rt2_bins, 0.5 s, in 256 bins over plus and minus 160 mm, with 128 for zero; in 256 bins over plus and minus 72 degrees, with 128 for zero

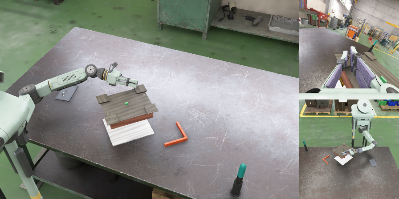R 801 -338 229, 14 -98 -14, -92 -18 36, 6. Base. Camera -465 -984 1448, 66 29 -69, 39 -92 -1

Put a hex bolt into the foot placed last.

0 128 128 125 128 128 128 244 128 128 128
